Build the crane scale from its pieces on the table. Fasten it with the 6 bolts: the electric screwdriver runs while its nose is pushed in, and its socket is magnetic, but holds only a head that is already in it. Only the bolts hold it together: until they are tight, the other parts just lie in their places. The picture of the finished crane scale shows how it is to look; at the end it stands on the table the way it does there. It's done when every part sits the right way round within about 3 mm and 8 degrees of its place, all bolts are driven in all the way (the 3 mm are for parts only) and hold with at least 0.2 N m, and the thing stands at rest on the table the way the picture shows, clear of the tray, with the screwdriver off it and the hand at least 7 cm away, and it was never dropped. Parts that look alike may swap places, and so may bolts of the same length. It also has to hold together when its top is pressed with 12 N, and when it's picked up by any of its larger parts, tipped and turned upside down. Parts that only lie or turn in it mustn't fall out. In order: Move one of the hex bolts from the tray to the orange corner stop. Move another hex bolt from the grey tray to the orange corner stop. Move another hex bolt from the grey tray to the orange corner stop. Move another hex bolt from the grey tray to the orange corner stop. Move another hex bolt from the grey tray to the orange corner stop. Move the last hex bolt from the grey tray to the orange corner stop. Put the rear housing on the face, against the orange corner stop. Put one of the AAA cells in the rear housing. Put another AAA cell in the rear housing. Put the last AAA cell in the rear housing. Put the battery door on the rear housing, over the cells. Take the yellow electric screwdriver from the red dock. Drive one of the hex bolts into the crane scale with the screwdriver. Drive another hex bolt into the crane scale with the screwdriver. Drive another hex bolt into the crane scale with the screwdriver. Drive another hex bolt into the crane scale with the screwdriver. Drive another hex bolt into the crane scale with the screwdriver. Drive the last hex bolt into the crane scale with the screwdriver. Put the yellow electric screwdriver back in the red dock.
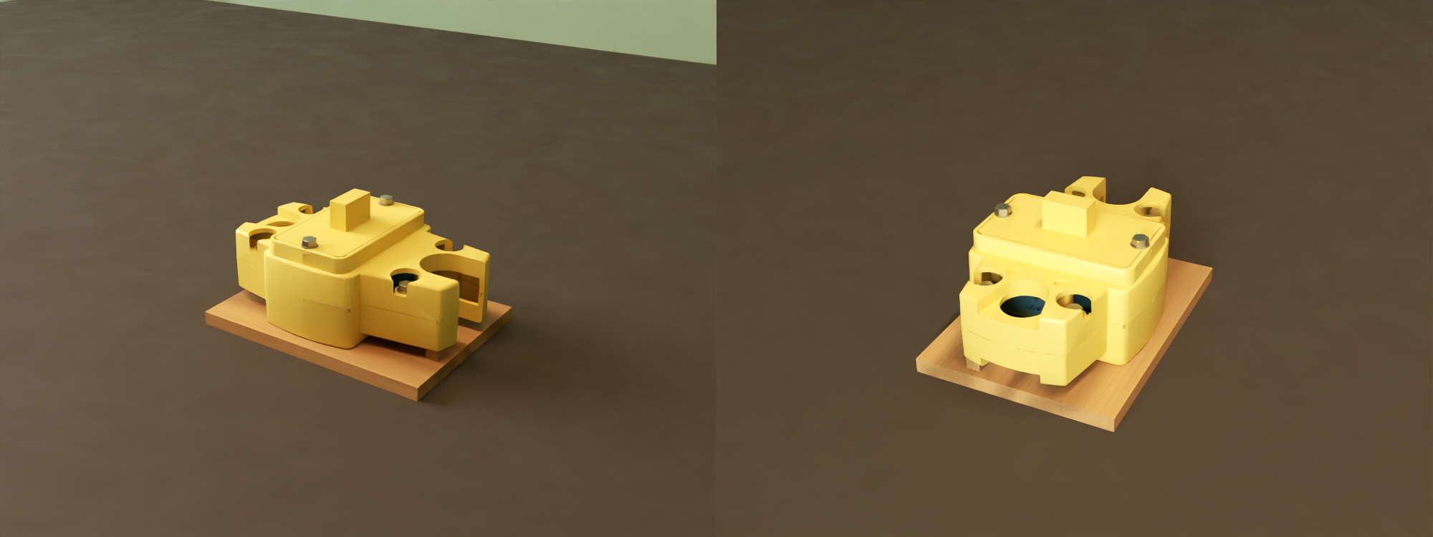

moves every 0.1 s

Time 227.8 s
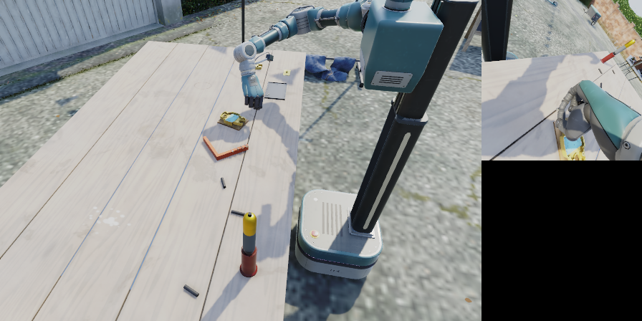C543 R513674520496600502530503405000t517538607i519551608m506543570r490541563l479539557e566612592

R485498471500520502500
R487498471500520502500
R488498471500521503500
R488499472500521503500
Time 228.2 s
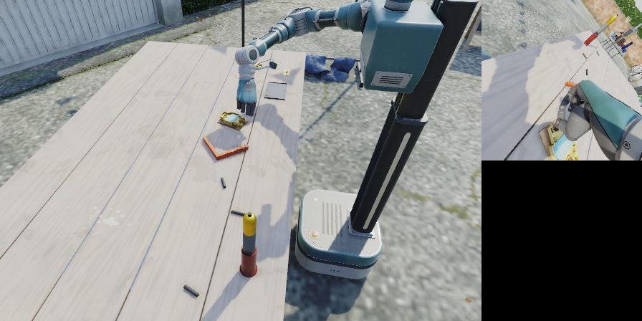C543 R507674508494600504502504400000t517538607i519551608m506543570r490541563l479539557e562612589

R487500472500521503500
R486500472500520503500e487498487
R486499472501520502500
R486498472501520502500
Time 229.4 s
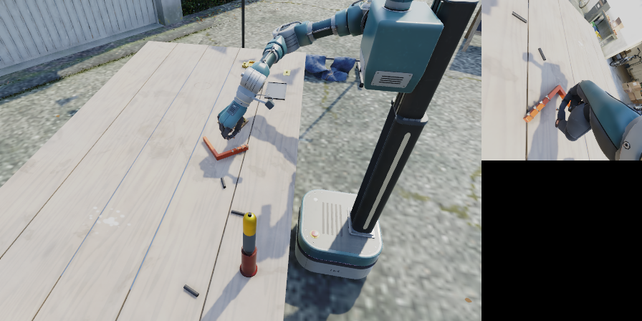C543 R490677476494599515425505434000t517539607i519551608m506543570r490541563l479539557e546619562

R488507472502520502500
R490509476502517501500e492507464
R492509481501513501500
R495508489501508501500
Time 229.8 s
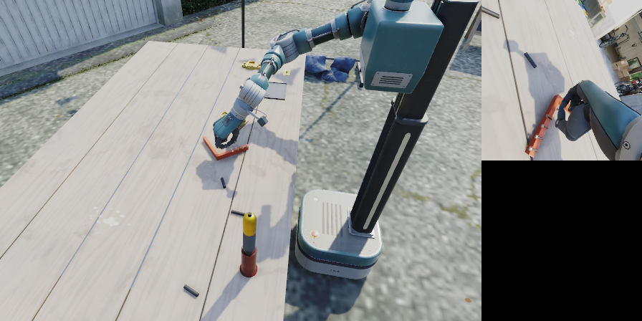C543 R486680467496598517413505452000t517539607i519551608m506543570r490541563l479539557e543623548

R498507495
hold
R500501499
hold
R501500499500501500500
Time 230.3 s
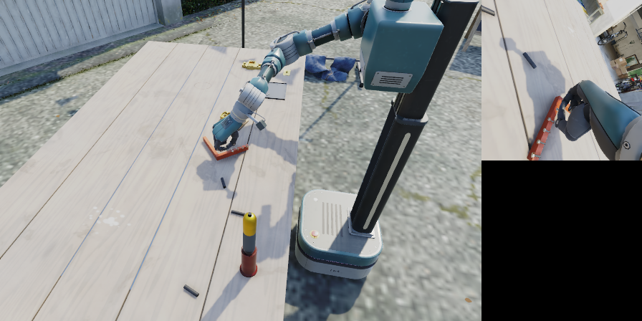C543 R485682466496598518412505453000t517539607i519551608m506543570r490541563l479539557e543624545

hold
hold
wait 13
R501501499
R502503500
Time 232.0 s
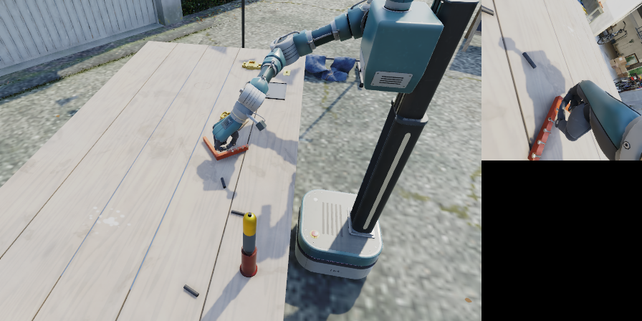C543 R485682466497598518411505454000t517539607i519551608m506543570r490541563l479539557e543624545

R502504500
R501504500
R501504500
R501505501500499500500
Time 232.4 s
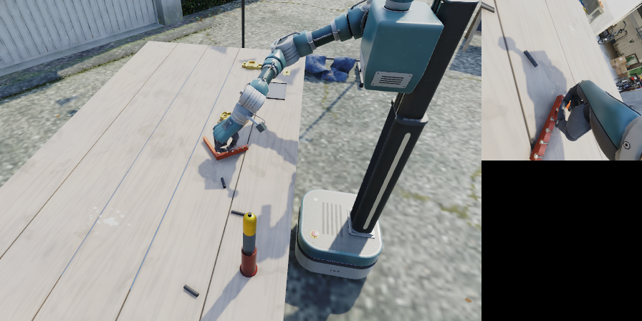C543 R486684467497598518411505454000t517539607i519551608m506543570r490541563l479539557e544625545

R501505501
R500505500
R500505499
R501504499
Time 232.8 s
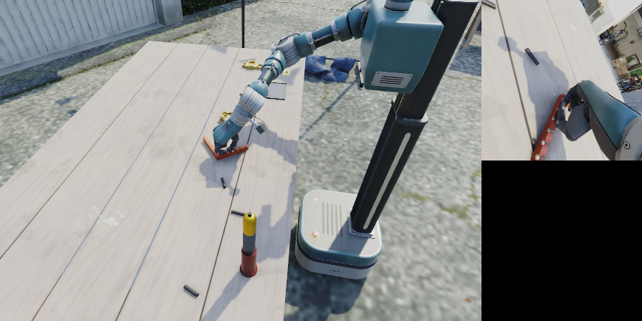C543 R485686467496598518412505453000t517538606i519551608m506543570r490541563l479539557e544626545

R501499499
hold
hold
hold
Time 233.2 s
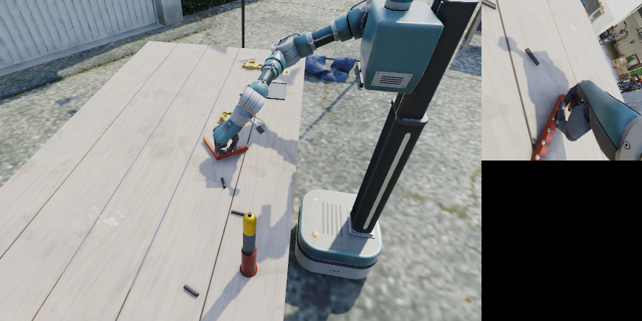C543 R486686467497598518412505453000t517538606i519551608m506543570r490541563l479539557e544626545

hold
hold
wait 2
R501500500
hold
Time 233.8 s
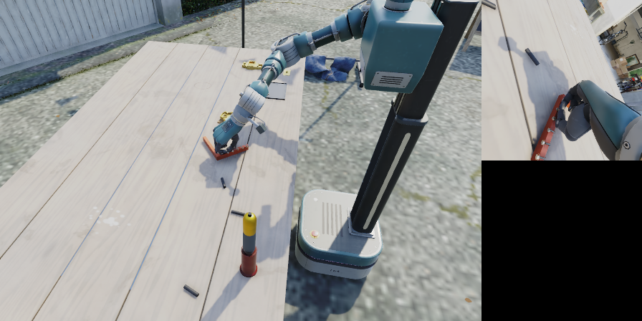C543 R486686467496598518412505453000t517538606i519551608m506543570r490541563l479539557e544626545

R500501501
R499501502
R499501503
hold
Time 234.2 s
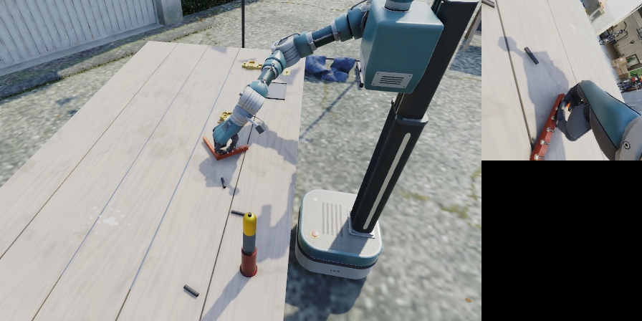C543 R485686467496598518412505453000t517538607i519551608m506543570r490541563l479539557e544626545

hold
hold
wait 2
Rt500501500i500499499e510518496
hold
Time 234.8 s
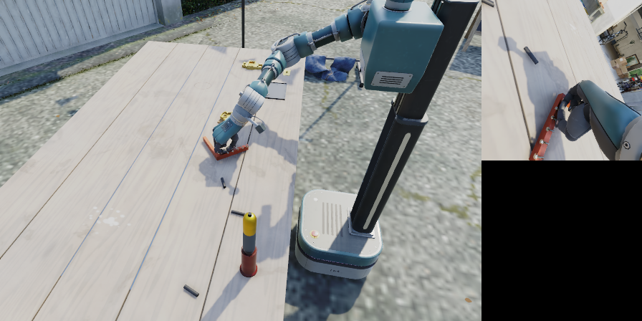C543 R485686468496598518412505453000t517538607i519551608m506543570r490541563l479539557e545628545

Rt500499500i500501500
Rt500498500i500502501
Rt500497500i499503501
Rt500497500i499504501
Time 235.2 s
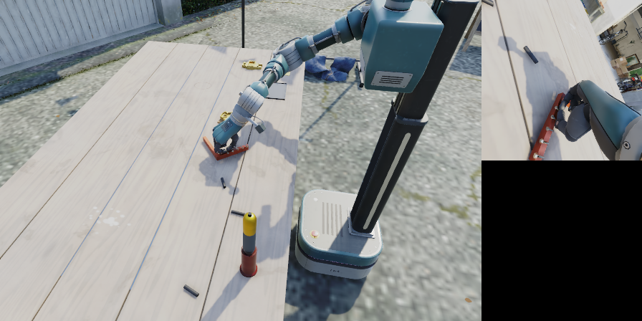C543 R485686468497598518412505453000t517536607i519552608m506543571r490541563l479539557e547630545

Ri499504501
Rt500501500i499504501
Ri499504501
Rt500501500
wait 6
Ri500501501
hold
hold
hold
Ri499500501
hold
hold
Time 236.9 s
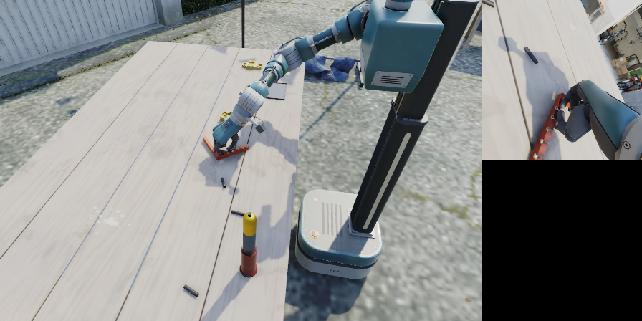C543 R485686468496598518412505453000t517536607i519555609m506543571r490541563l479539557e547630545

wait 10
Ri500499500
hold
hold
R501501500
hold
hold
hold
hold
hold
Ri499500500
hold
hold
hold
hold
hold
hold
Ri500501500
hold
hold
hold
hold
Ri499500501
hold
hold
hold
hold
hold
Ri499500501
hold
hold
hold
R501500500
R500498500
R501494501
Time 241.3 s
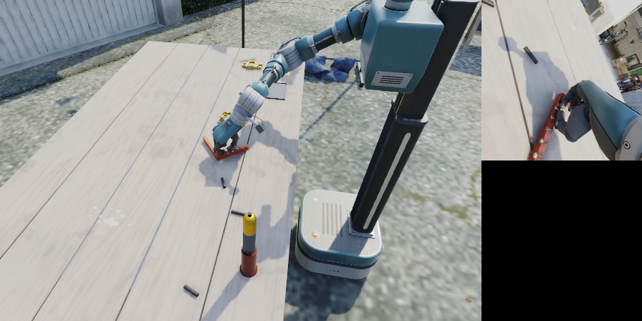C543 R485686468497598518412505453000t517536607i518556609m506543571r490541563l479539557e547630545

R503487503
R507482510500499500500t500498500i499505499m500500502r500500501l500500501
R511481523499498500500t500492500i499510498r500500502l500500502
R516483535498497500500t500490500i499512498m500500502
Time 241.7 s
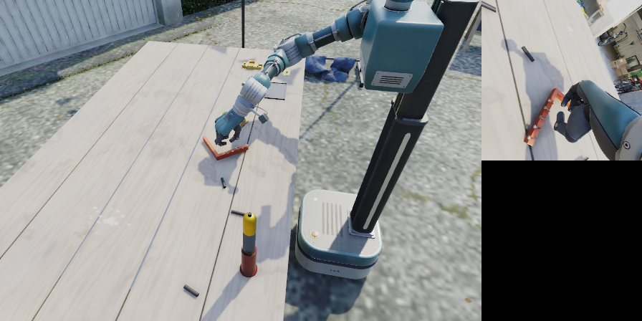C543 R488679474496598517413505451006t517532607i518563608m506543572r490540564l479539558e547628551

R520485545497496500500t500491501m500501502r500500502l500500502e516493553
R523486550497495500500t500496500
R525485552497495500500
R526486551498495500500t500500499
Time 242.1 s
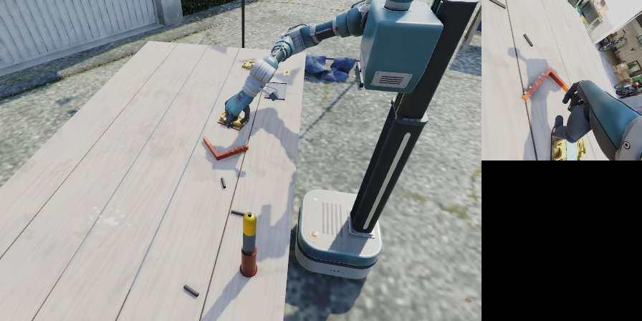C543 R497673494494599512416502446016t517526607i517569607m506544574r490540566l479539560e556626573

R526490550498495500500
R525495550497495500500e539484549
R524498550497495499500
R522499550497495499500
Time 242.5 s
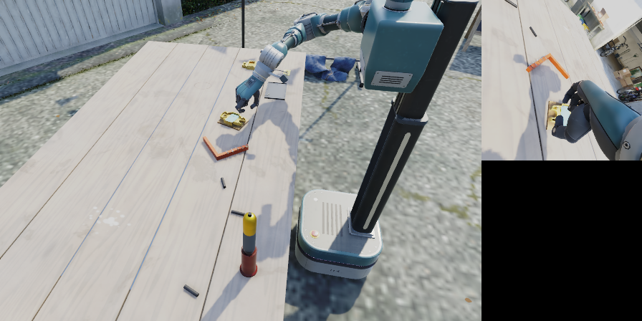C543 R507671515493599508420500440016t517526606i517569607m506544574r490540566l479539560e571620593

R522499549497495499500
R522499550497495500500
R523500552497495500500
R524501553497495499500
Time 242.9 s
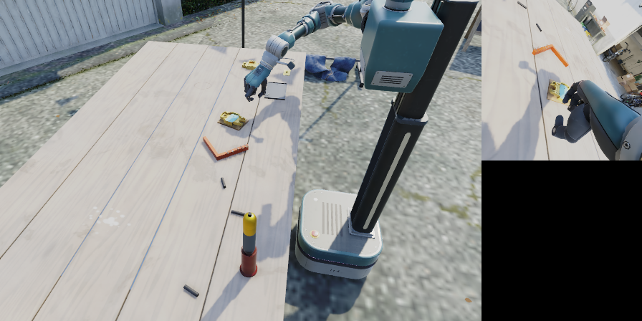C543 R516671535493600503424497435016t517526606i517569607m506544574r490540566l479539560e591612607

R524500551497495499500
R524501549497495500500
R524505548497495500500
R524511547498495499500
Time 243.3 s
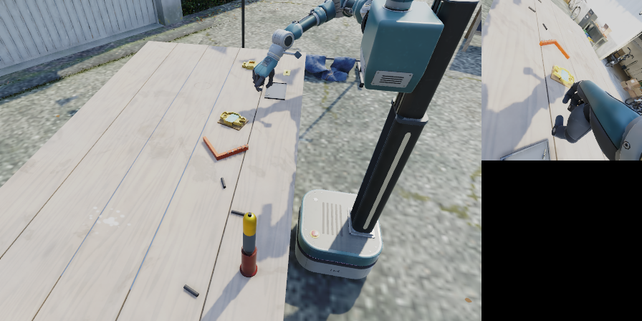C543 R525672555493600498429494430016t517526606i517569607m506544574r490540566l479539560e609602614

R522517547498495499500
R519520544498496499500
R516521537498497500500
R512519526498497500500
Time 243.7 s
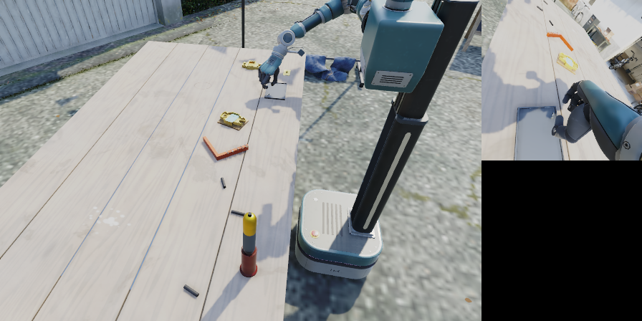C543 R533680572494600495433492426016t517526606i517569607m506544574r490540566l479539560e619598615

R508514514
R503508506
hold
hold
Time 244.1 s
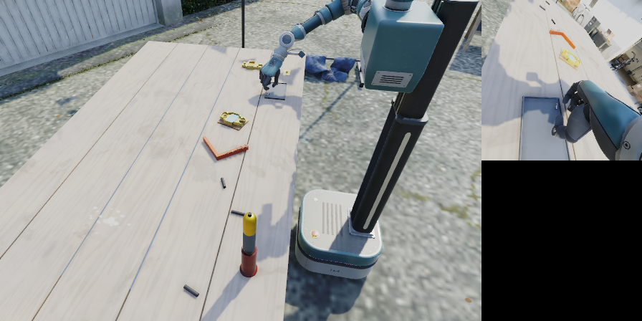C543 R534683575494600494434492426016t517526606i517569607m506544574r490540566l479539560e620598615

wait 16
R501500499
R501502498
R501504498
R500505499
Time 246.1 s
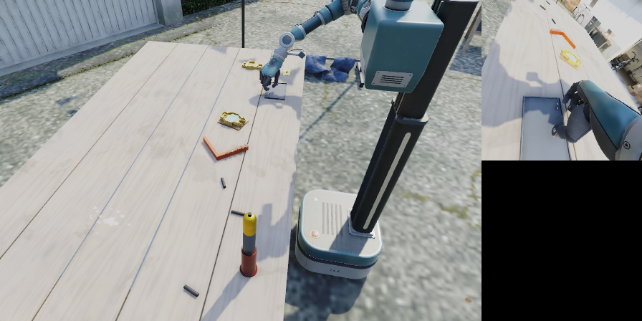C543 R534684575494600494434492425016t517526606i517569607m506544574r490540566l479539560e619599615

R500505500
R500505499
R500504498
R500504498
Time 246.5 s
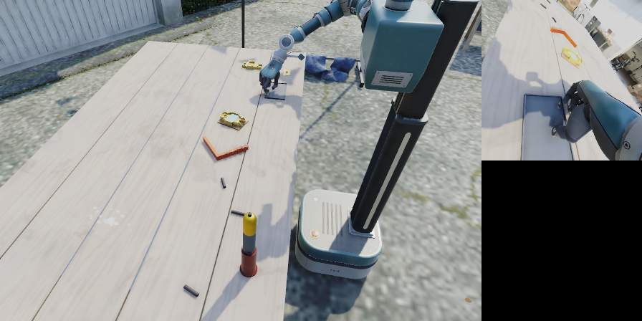C543 R534686575494600494434492425016t517526606i517569607m506544574r490540566l479539560e619600615

R500504499
R500505499
R501505499
R501505498
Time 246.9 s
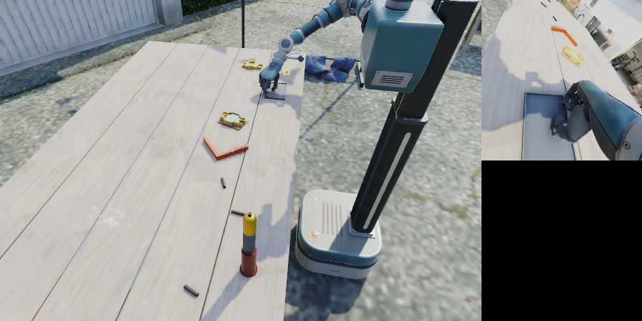C543 R533689575494600494434492425016t517526606i517569607m506544574r490540566l479539560e618601614

R501505499
R501505499
R501504499
R501499499i500500501
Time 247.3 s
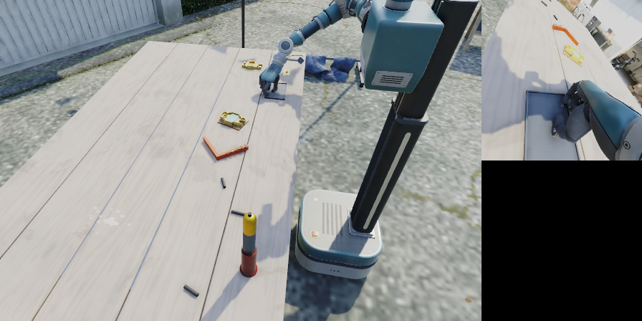C543 R533690575494600494434492425016t517526606i517569607m506544574r490540566l479539560e617602614

hold
R500499499
hold
hold
hold
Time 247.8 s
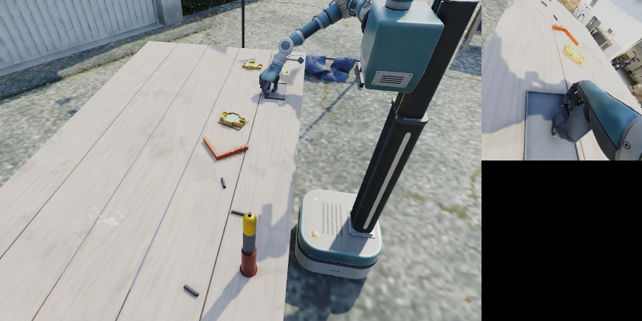C543 R533690575494600494434492425016t517526606i517569607m506544574r490540566l479539560e617602614

Ri499500501
R501500500
R502500500
R503500502
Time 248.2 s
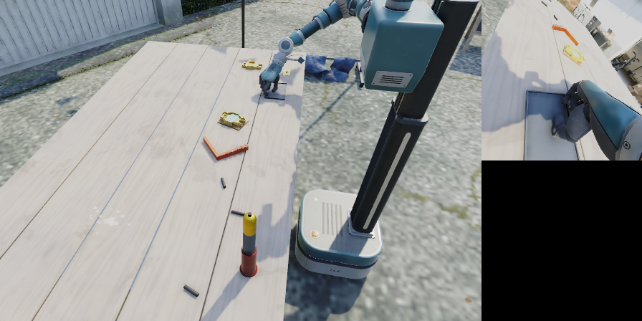C543 R534690575494600494434492425016t517526606i517568608m506544574r490540566l479539560e618602614

R504500502
R505500503
R505500503
R505500503
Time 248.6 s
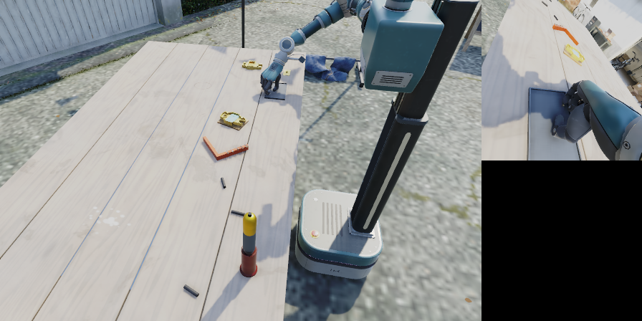C543 R535690577494600494434492425016t517526606i517569608m506544574r490540566l479539560e619601614

R505500503
R504500503
R503498503
R502494502
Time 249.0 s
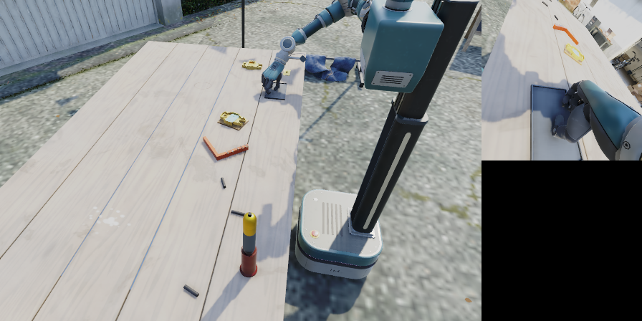C543 R537690579494600494434492425016t517526606i517569608m506544574r490540566l479539560e620600615

R501487500i500500499
R500482498
R499482497
R499487497
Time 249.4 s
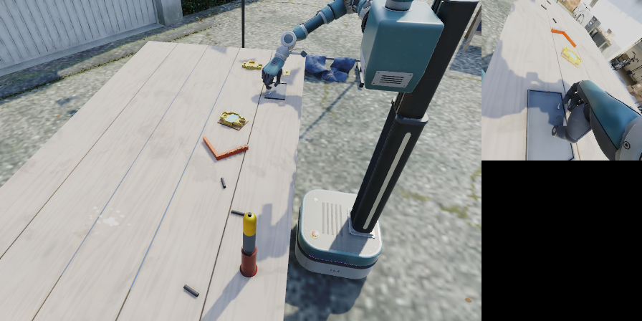C543 R536684578494600494434492425016t517526606i517569607m506544574r490540566l479539560e622597615

R500493498
hold
hold
hold
hold
hold
hold
hold
hold
hold
hold
hold
hold
hold
hold
hold
hold
R500499499
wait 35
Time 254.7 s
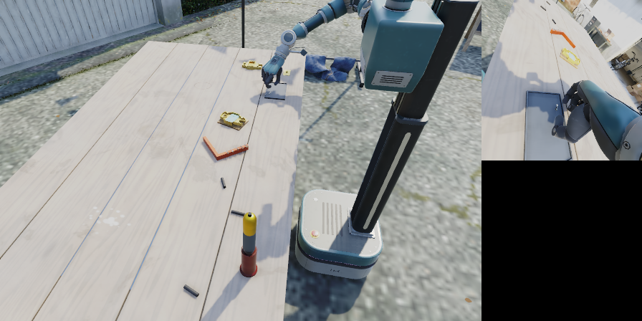C543 R536683578494600494434492425016t517526606i517569607m506544574r490540566l479539560e622597615

R501499498500498499500t500505500i500495500
R500499498500496499500
R499499498500492499500
R499499498501488499500i500496500
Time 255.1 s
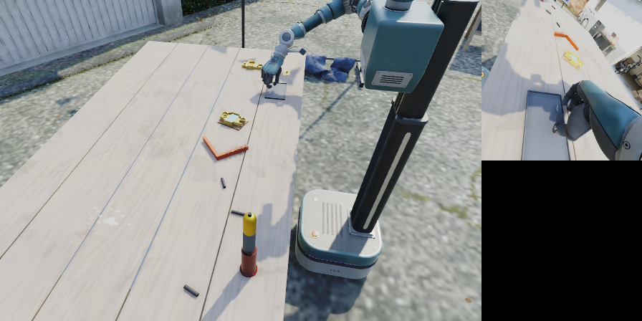C543 R536683578496600494440493421009t517530606i518564608m506544574r490540566l479539560e621598615

R498499498501484498500t500501500
R498498497501481498500t500501500i500498500
R498498497501480497500t500500499i500498499
R499499496502480497500t501505497i501494497m500500498r500500498l500500498
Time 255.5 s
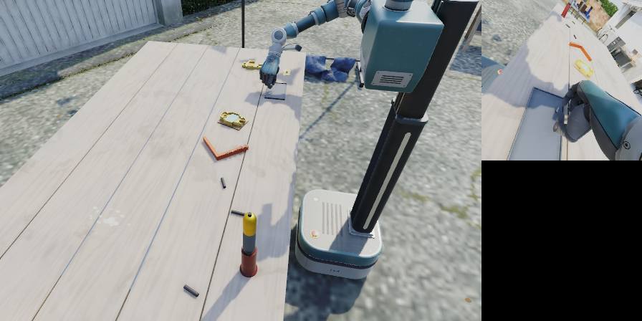C543 R535682577501600495462495408006t517531606i518562607m506544574r490540566l479539560e615602614

R498499496502480497500t501509496i502490495m500500497r500500497
R498499496502480498500i502491496m500500497l501500497
R498499496502481498500t500497503i499505503m500500502r500500502l500500501
R499500496502481498500m500500502r500500502e478506496
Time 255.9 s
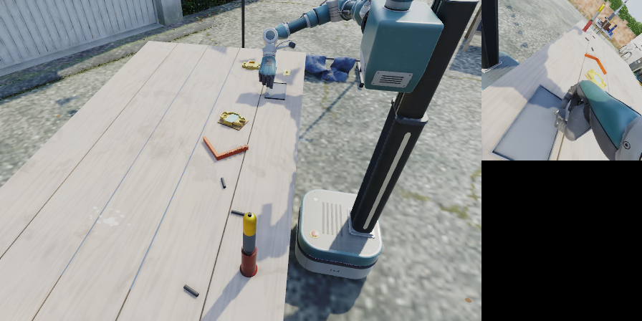C543 R535682576505600498488499401000t518537605i519557606m506544572r491540564l479539558e607606613

R499499496502480498500t499494503m500500502
R498499496503480498500m500500501r500500501l500500501
R499499496503480498500
R499500496503481498500m500500501
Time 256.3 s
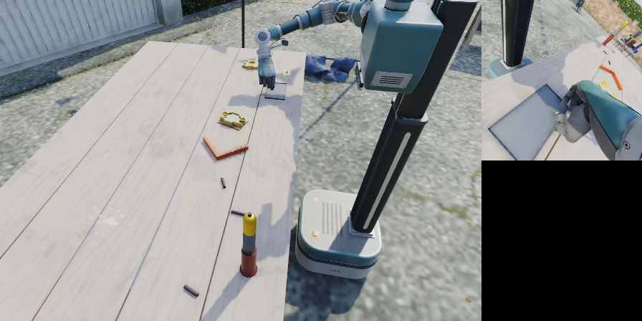C543 R534682575507600503516502401005t517533606i518562608m506544574r491540566l478539559e599608611

R499500496503480499500
R498500496503480499500
R498499495503480499500
R498499495503481499500
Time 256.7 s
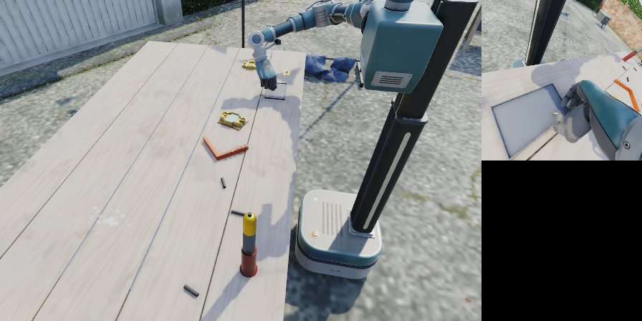C543 R533682574507599509543505410005t517532606i518562608m506544574r491540566l478539559e591610608

R498498496503481499500
R499498496503480499500
R499499496503480500500
R498499496503480500500e485498493
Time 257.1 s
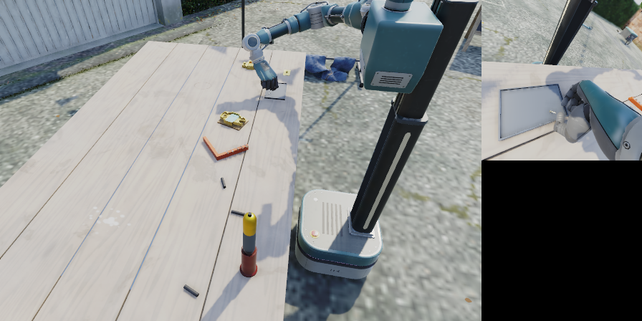C543 R532682573504599514565508425005t517532606i518562608m506544574r491540566l478539559e585611605

R499501496503482500500
R499503497502485500500
R500505498502490500500
R500505499501494500500
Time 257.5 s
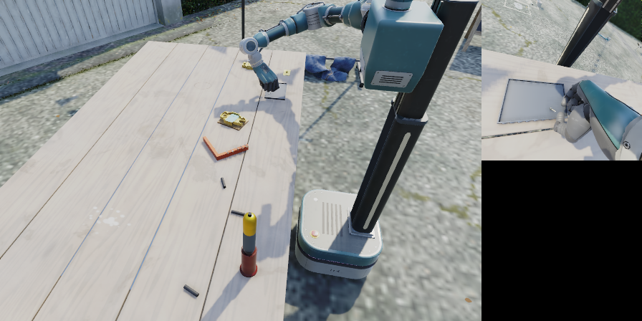C543 R531683573501598517578510439005t517532606i518562608m506544574r491540566l478539559e581611603

R501504498
hold
hold
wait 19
R501500500
